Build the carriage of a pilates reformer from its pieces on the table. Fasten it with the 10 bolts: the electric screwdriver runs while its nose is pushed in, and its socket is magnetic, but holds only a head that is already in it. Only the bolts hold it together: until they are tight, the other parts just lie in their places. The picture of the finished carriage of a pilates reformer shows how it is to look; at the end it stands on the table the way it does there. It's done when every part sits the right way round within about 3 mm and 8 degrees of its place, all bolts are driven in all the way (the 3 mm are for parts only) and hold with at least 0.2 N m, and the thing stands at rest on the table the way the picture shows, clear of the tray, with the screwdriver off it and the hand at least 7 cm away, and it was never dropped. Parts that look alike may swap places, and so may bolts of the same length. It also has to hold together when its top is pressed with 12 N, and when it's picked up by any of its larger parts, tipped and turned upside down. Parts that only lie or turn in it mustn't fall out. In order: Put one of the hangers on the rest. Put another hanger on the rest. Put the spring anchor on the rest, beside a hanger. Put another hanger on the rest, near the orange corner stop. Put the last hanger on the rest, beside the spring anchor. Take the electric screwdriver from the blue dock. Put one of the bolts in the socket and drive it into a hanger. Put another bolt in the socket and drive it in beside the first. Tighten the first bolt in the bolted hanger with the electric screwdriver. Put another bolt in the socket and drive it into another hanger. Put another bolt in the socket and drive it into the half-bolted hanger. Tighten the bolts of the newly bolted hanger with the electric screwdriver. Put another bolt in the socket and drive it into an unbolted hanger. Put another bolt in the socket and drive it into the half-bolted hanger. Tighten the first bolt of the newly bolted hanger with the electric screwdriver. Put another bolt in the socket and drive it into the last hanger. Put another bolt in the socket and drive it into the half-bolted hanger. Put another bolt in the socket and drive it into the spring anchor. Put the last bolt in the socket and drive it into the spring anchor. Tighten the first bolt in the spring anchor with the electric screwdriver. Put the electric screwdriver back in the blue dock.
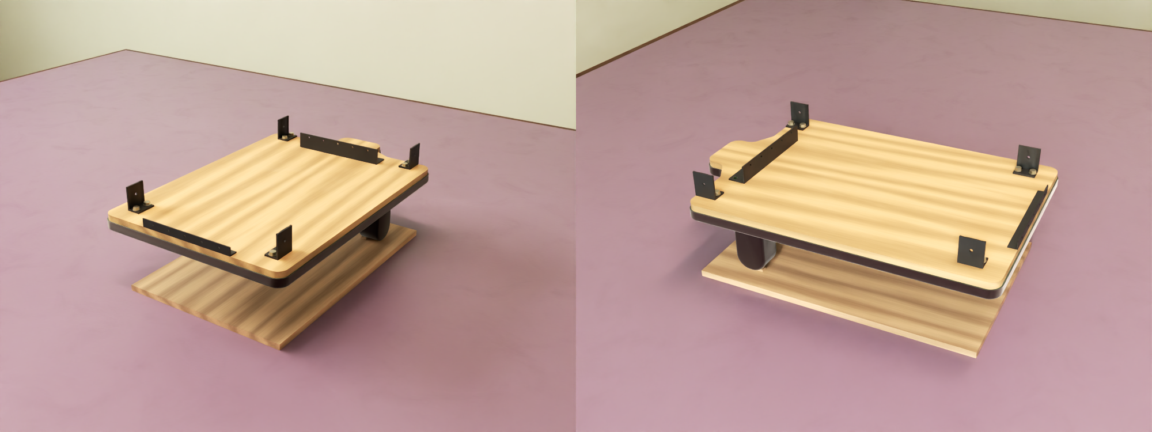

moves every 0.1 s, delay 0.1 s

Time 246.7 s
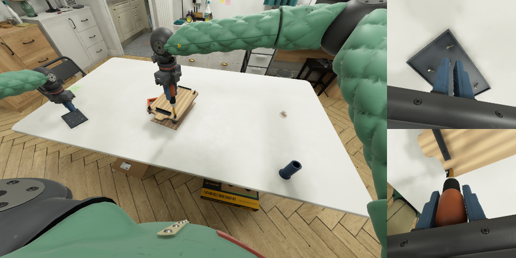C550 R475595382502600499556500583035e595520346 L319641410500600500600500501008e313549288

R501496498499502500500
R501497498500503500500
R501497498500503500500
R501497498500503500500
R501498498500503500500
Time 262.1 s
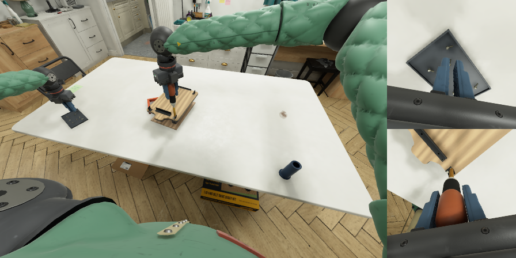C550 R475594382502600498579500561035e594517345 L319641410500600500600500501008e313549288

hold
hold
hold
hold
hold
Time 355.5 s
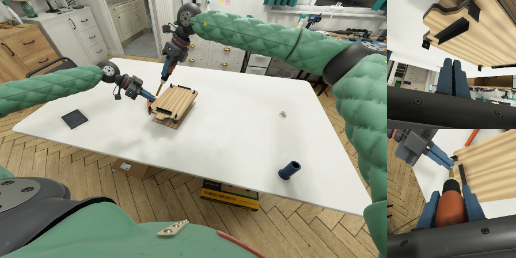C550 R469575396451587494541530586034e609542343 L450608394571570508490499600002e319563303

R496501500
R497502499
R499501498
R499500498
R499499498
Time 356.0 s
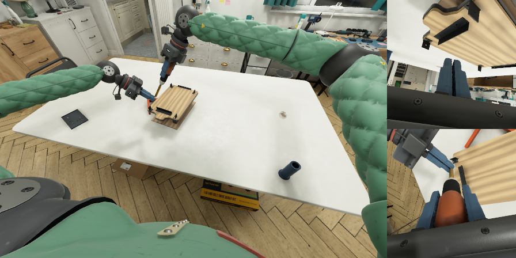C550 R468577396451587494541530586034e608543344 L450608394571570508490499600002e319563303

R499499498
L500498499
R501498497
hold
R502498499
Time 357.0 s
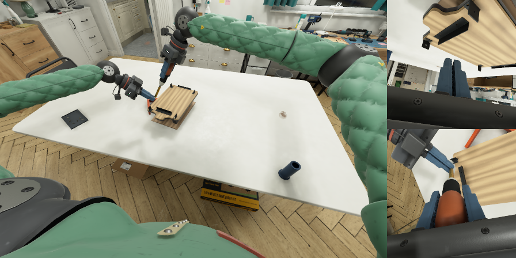C550 R467578396451587494541530586034e607543344 L450608394571570508490499600002e319562303

R498502497
R498503498
hold
hold
hold
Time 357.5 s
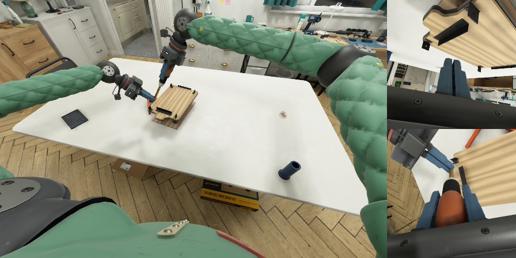C550 R466579396451587494541530586034e607544344 L450608394571570507490499600001e319562303

R500498498
R502496498
R502495498
hold
R501497499
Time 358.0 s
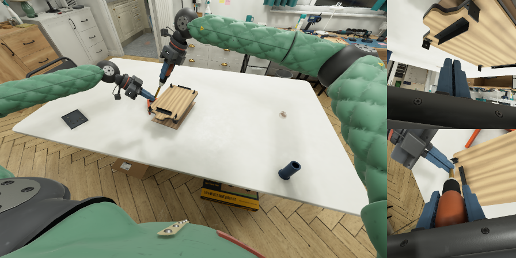C550 R467578396451587494542529586034e607543344 L450608394571570507490499600001e319562303

hold
hold
hold
hold
hold
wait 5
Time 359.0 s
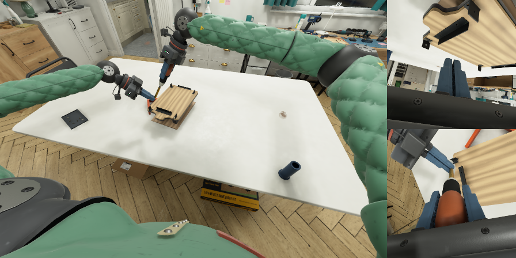C550 R467578396451587494541529586034e607543344 L450608394571570508490499600001e319562303

hold
hold
hold
hold
hold
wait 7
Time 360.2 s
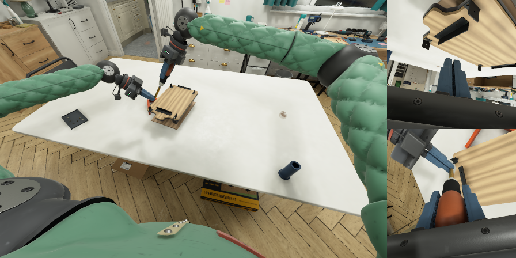C550 R467578396451587494541529586034e607543344 L450608394571570508490499600001e319562303

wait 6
L501499499500500500514
L501499499500500500508
hold
hold
hold
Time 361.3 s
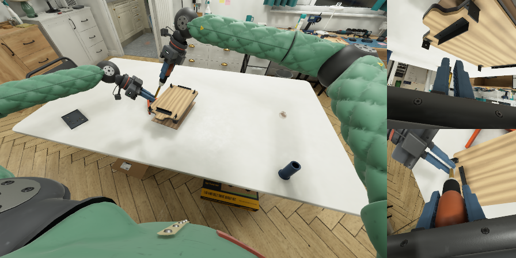C550 R467578396451587494541530586034e607543344 L450608394571570507490500600008e319563303

R502495499 L498497498
R503493499 L494496498501501500500
R501492499501500497500 L486497498504504502500
R496493499501500494500 L479500499507507503500
R486496499502500490500 L470502500512513505500
R477501499502500485500 L463505500516518507500
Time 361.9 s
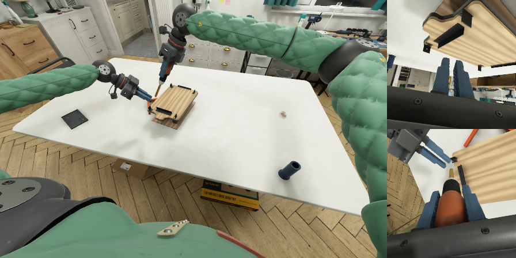C550 R467577396454588494542528586034e605540345 L446608394570571507494496600008e317559300

R468505498502500481500 L458507501519521509500
R463508498503500479500 L457509501520524510500
R466510499503500481500 L459508501519525510500
R471510499503500484500 L458508500519526510500
R481510499502500489500 L459508500518526510500
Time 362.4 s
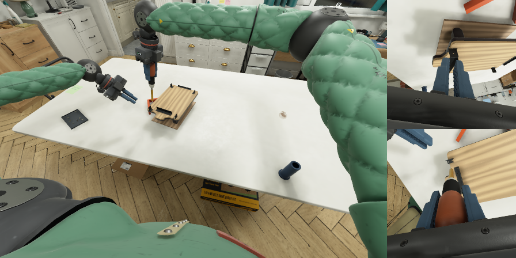C550 R450581397487599497548509587034e576525350 L423613395561579506537465586008e314552292

R489509499502500493500 L460508499518527510500
R496508499 L461508499517527509500
R498505499501500499500 L458508499517527509500e498498493
R500502499e488504500 L456508499516529510500
L457507500515529510500
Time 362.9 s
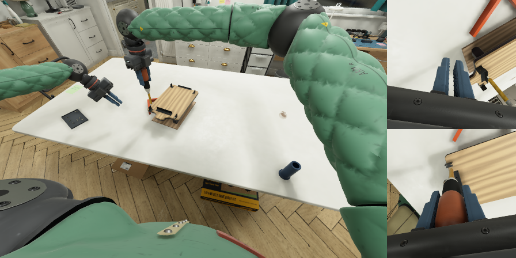C550 R444586397499600500549501587034e564523351 L401617396550586505577453542008e312544285

R500496499500500500500 L458506501514529509500
L457507501513529509500
L458508501512530509500
L458509501511530509500
L457508501510531509500
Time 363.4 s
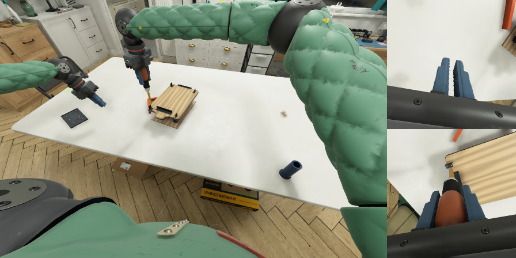C550 R444586397499600500549501587034e563521350 L378621397538593503592463484008e311539281

L458506501510531509500
L459506501509531509500
L457507502508531509500
L459507502507530508500
L460506501506530508500
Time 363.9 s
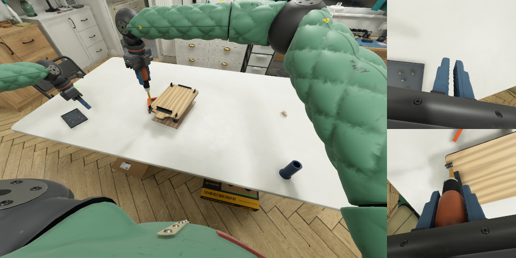C550 R444585397499600500549501587034e563521350 L354626398524597501570484430008e311537279

L461506500505529508500
L464506500505528507500
L467505500504526506500
L470504501503523506500
L472504501502521506500
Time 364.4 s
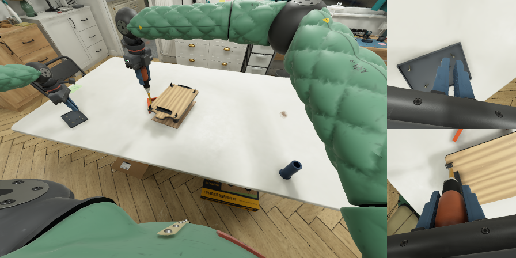C550 R444585397499600500549501587034e564521350 L334630399513599500526497403008e311537279

L474503499501520505500
L477503499501519505500
L479503500501518505500
L481505499501515504500
L484507499501512503500
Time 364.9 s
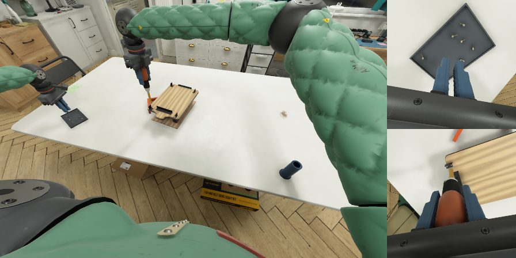C550 R444585397499600500549501587034e564521350 L321633400504600499492500400008e311538279

L487509499500509503500
L492510500500506502500
L497509499
L499507499
L500503498
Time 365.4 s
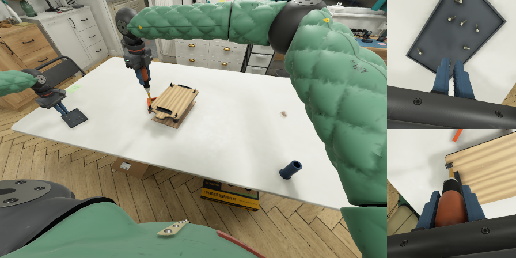C550 R444586397499600500549501587034e564521350 L314639400500600499474499403008e312540281

hold
hold
hold
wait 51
R501498498
R501502499
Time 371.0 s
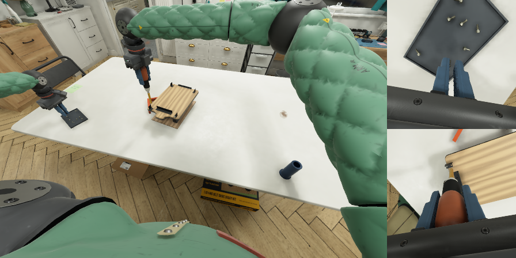C550 R444585397499600500549501587034e564521350 L314641400500600499474499403008e312540281

R500508500
R499511500
R500510499
R500507499
R500505499
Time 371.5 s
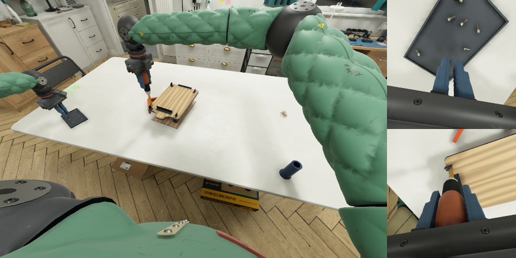C550 R444591397499600500549501587034e563524351 L314641400500600499474499403008e312540281

R500503499
R501501499
R501499499
R502499499
hold
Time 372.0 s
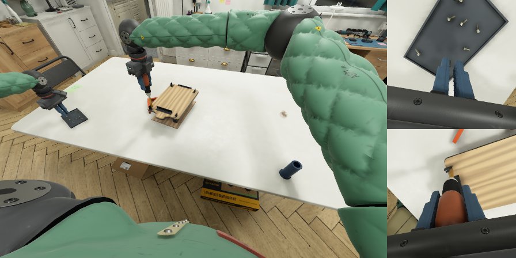C550 R444593397499600500549501587034e563525351 L314641400500600499474499403008e312540281

R501497500
R500498500
R499498499
R499498497
R500498496
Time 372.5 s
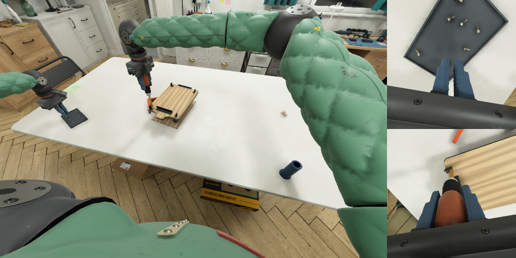C550 R444593398499600500549501587034e563525351 L314641400500600499474499403008e311540281

R501498497
R502498499
R501498500
R501498501
R500498502
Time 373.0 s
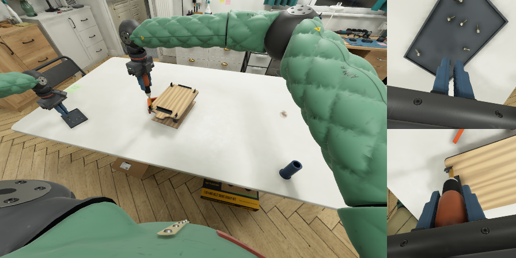C550 R444593398499600499549501587034e563525351 L314641400500600499474499403008e311540281

R499498503
R499498502
R499498501
hold
R501498499
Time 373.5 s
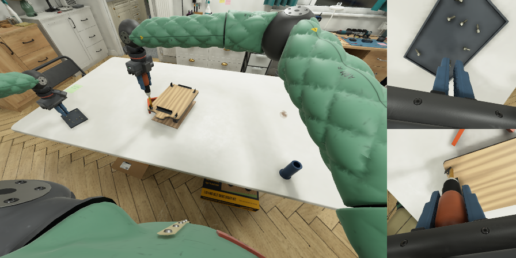C550 R443593399499600500549501587034e561526351 L314641400500600499474499403008e312540281

R501498499
hold
hold
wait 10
R501496498
hold
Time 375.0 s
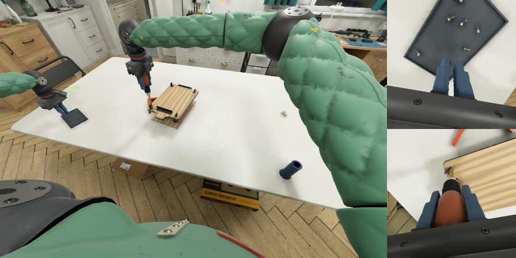C550 R443594399499600500549501587034e561526351 L314641400500600499474499403008e312540281

R501495499
R501493499
R501489498
R502486498
R503484498
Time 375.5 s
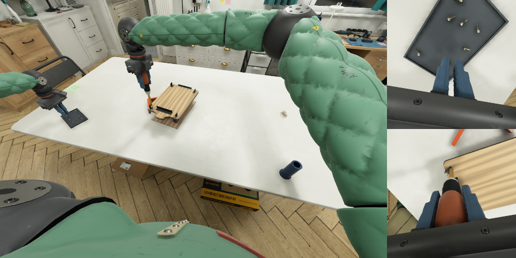C550 R443591399499600500549501587034e561525351 L314641400500600499474499403008e312540281

R503484499
R502488499
hold
hold
hold
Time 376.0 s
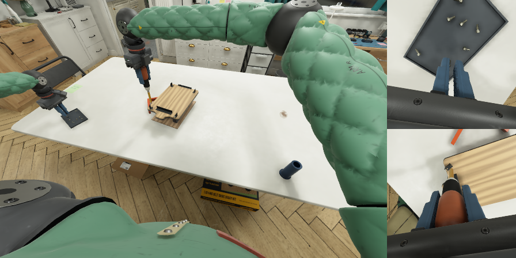C550 R444586399499600500549501587034e562522351 L314641400500600499474499403008e311540281

hold
hold
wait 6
R501498498
R500502498
R499506499
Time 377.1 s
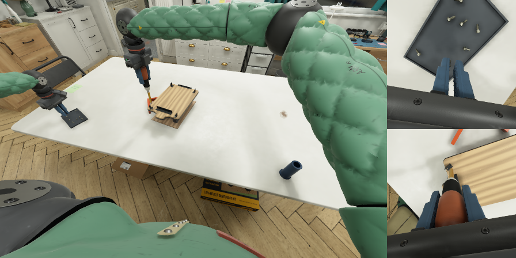C550 R444586399499600500549501587034e562522350 L314641400500600499474499403008e312540281

R499509499
R501509499
R501507499
R501505499
R500503499
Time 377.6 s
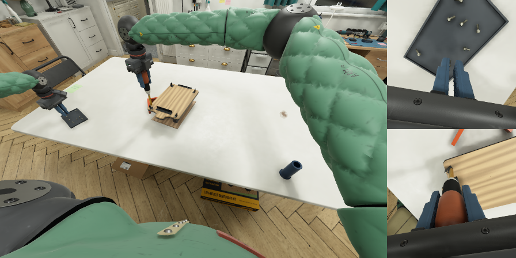C550 R443591399499600500549501587034e562525351 L314641400500600499474499403008e312540281

R500501499
R500500498
hold
R502498498
R503497499
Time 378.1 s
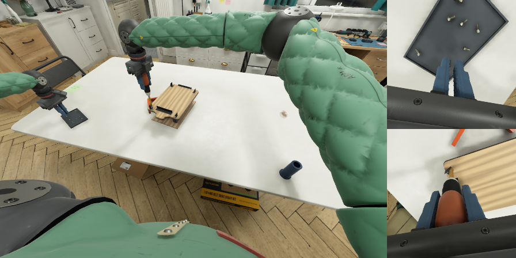C550 R443593399499600500549501587034e561526351 L314641400500600499474499403008e312540281

R502497501
hold
R499497499
R499497498
hold
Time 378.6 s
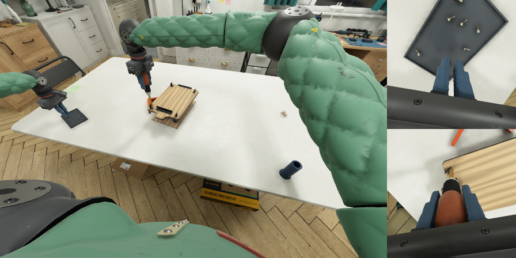C550 R443593400499600500549501587034e561526351 L314641400500600499474499403008e311540281

R502498498
R502499498
hold
hold
R500498499
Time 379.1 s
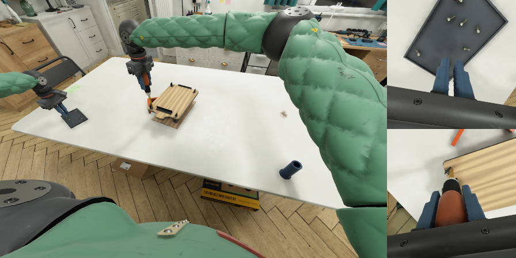C550 R443594400499600500549501587034e561526351 L314641400500600499474499403008e311540281

hold
hold
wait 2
R501497498
hold
hold
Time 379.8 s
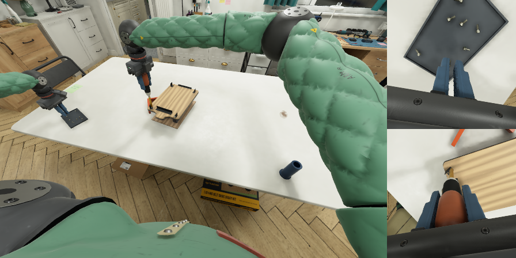C550 R443594399499600500549501587034e561526351 L314641400500600499474499403008e312540281

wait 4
R501499498
hold
R501499499
hold
hold
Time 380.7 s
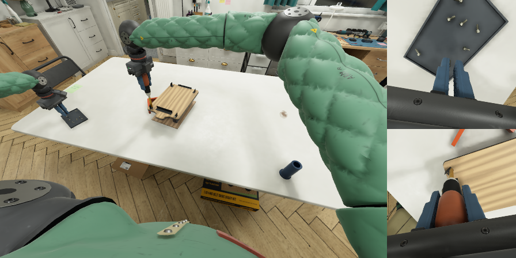C550 R443594399499600500549501587034e561526351 L314641400500600499474499403008e311540281

R500499499
R500499498
R500499497
R501499497
R503498498
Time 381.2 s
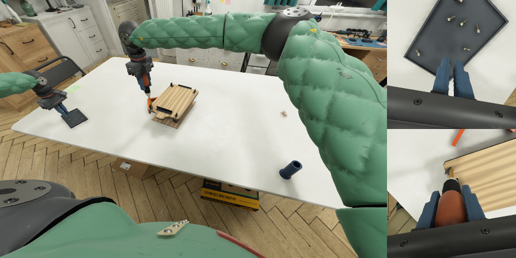C550 R443594399499600500549500587034e561526351 L314641400500600499474499403008e312540281

R503498499
R502499500
hold
R500499499
hold
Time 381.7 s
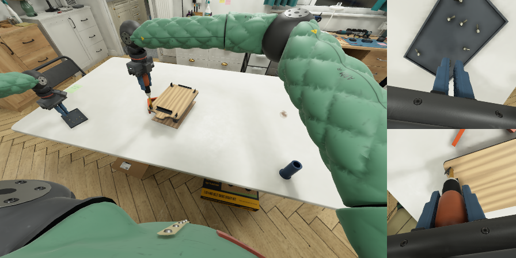C550 R443594399498600499549501587034e562527351 L314641400500600499474499403008e311540281

hold
hold
hold
hold
hold
hold
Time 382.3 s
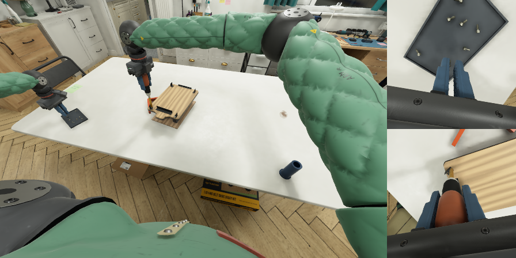C550 R443594400499600499549501587034e561527351 L314641400500600499474499403008e311540281

hold
hold
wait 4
R501500499
R501501499
R501503499
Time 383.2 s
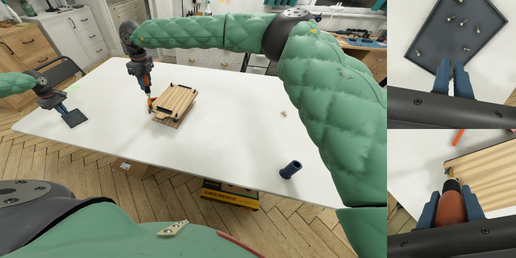C550 R443594400499600499549501587034e561527351 L314641400500600499474499403008e311540281

R501504499
R501504499
R500503499
R500503499
hold
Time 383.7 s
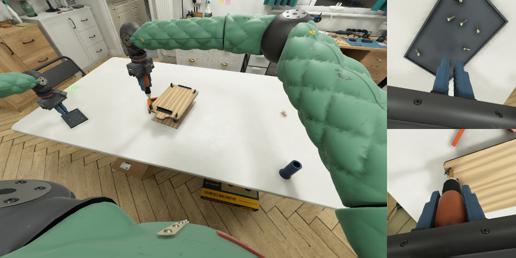C550 R443595400499600499549501587034e561527352 L314641401500600499474499403008e311540281

R501503499
R501503499
R501504499
hold
hold
